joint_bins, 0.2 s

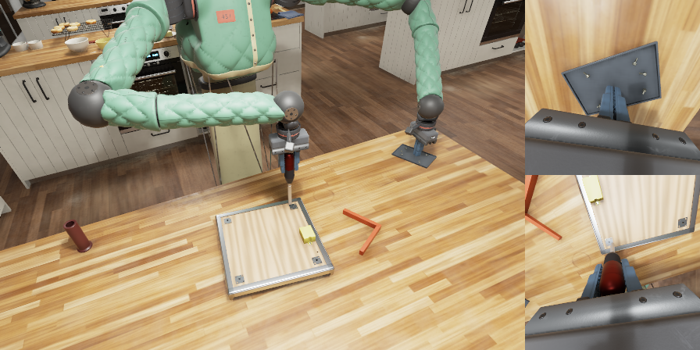R joints 74 34 -93 111 -107 84 -92, 670 -31 201, 0 0 -100, -17 -99 0, 32. L joints 55 75 -91 101 72 -58 -65, 599 579 18, 0 1 -100, -99 11 0, 2. Torso joints 815. Base. Camera 1390 -357 821, -74 24 -63, 36 93 -7

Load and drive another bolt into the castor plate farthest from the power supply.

128 128 128 128 128 128 128 1 130 131 130 132 130 125 127 0 128 128 128 128
